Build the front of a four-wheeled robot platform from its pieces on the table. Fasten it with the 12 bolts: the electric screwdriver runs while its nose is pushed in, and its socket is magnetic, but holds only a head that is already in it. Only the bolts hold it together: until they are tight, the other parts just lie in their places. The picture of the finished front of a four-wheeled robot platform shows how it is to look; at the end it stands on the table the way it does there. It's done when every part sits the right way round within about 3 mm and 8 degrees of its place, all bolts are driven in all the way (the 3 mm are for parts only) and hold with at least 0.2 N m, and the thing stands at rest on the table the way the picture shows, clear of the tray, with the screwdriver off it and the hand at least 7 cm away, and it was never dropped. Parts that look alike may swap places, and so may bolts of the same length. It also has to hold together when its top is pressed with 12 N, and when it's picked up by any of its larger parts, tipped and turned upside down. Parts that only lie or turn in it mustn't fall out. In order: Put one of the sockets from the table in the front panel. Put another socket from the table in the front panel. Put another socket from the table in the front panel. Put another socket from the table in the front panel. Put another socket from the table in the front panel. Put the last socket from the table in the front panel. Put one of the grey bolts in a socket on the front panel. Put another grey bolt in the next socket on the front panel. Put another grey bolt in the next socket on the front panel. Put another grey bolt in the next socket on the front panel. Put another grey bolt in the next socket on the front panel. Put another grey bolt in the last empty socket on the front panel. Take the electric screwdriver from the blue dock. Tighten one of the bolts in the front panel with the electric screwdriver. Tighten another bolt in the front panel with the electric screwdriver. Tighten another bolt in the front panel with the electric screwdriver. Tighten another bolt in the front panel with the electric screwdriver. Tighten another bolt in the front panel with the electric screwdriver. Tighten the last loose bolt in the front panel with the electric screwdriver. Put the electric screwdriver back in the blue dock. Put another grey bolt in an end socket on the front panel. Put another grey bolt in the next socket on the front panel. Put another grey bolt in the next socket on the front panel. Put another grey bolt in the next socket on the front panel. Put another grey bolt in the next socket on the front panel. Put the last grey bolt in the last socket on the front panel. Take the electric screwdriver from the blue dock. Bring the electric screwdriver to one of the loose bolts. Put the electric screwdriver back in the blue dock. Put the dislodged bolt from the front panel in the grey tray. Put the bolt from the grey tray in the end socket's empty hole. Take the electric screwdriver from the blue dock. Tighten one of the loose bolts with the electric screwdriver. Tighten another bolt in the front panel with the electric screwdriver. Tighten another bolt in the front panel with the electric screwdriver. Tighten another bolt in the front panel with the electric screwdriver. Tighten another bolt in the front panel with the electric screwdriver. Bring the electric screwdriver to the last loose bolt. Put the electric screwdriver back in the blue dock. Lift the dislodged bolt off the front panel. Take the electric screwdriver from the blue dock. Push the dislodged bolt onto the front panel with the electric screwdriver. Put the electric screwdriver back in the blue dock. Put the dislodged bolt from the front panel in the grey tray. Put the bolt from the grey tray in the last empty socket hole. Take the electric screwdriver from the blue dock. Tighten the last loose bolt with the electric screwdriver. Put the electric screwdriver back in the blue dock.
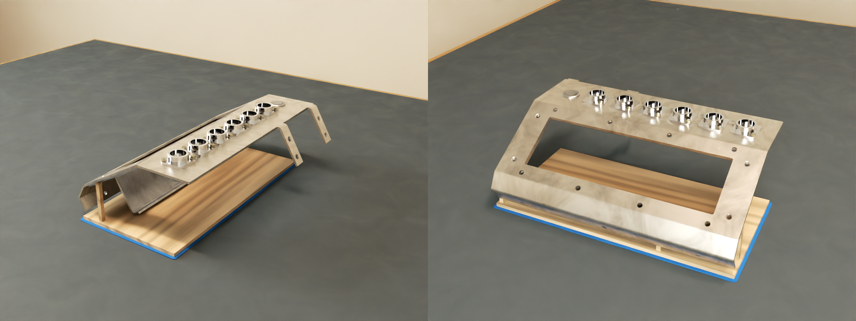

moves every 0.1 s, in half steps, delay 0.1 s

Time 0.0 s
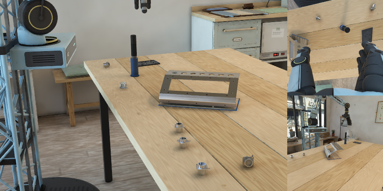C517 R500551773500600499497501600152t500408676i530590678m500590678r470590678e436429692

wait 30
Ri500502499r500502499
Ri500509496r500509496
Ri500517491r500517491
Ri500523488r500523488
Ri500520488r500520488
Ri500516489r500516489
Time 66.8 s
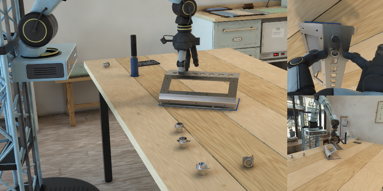C517 R541614693500600499530501595041t500467658i530625657m500532660r470621660e469456671

R500494500t500499500m500501500r500502498
R499488502
R499484502
R500482500
R500480500
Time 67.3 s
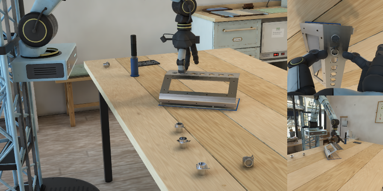C517 R541612693500600499530501595041t500467658i530625657m500531660r470624657e468455671

R502480501
R502486501
hold
hold
R500500500
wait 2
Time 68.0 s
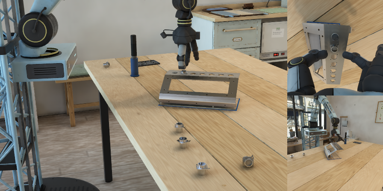C517 R541608694500600499530501595042t500466658i530625657m500532660r470624657e466453671

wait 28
R500498500500496500500
R497496500500486500500
R496498499500480500500
R496502499500480500500
R497504500500484500500
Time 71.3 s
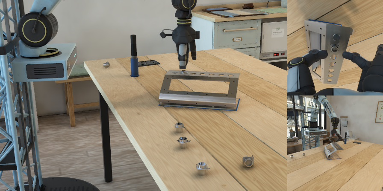C517 R541607694500600499520501598042t500466658i530625657m500532660r470624657e465453670

hold
hold
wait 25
R498502499
R498508499
R498514499
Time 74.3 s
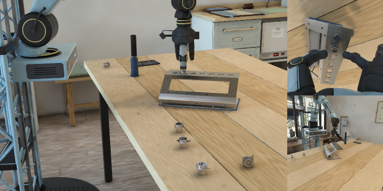C517 R540608694500600499515501599042t500466658i530625657m500532660r470624657e466453669

R500518500
R502516501
R500516500
R498514499
R498510499
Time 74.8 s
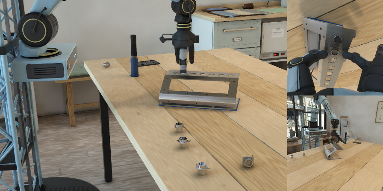C517 R540612693500600499515501599042t500466658i530625657m500532660r470624657e468455670

R500506500
hold
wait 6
Rt500502500m500499500
Rt500505500m500496500
Rt500506500m500495500
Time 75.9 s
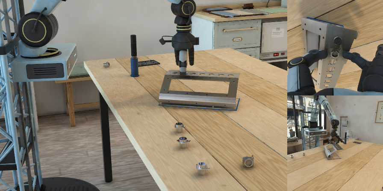C517 R540614693500600499515501599041t500467658i530625657m500531660r470624657e469456670

Rm500495500
Rt500503500m500495500
Rt500503500m500495500
Rm500495500
Rt500503500m500495500
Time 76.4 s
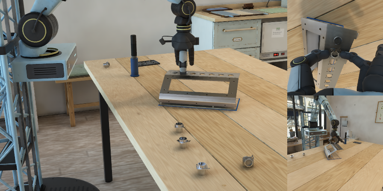C517 R540614693500600499515501599027t500473658i530625657m500524660r470624657e469456670

Rt500503499m500495500
Rt500504500m500499500
Rt500499500
Rt500501499i500498502m500496498r500498502
Rt500502498i500493506m500494497r500493506
hold
Ri500493506r500492506
